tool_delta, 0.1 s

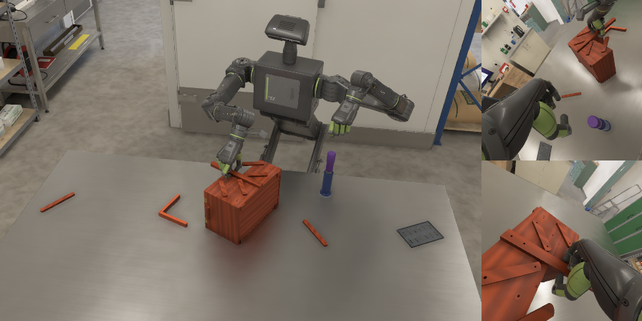R -17 1147 1437, 4 100 -3, -59 0 -81, 16, tips 17 25 106, 17 69 107, 6 44 74, -10 40 66, -22 39 59. L 377 1012 1518, 0 100 0, 62 0 78, 19, tips 17 -23 107, 17 -71 108, 7 -44 74, -10 -40 66, -22 -39 59. Base. Camera 2090, 1 60 80, 100 -1 0

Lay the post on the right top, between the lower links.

R500500497500500500501i499500500m500500500r500500500l500500500 L500500500500500500500t499500500i500500500m500500500r500500499l500500500 B500500500
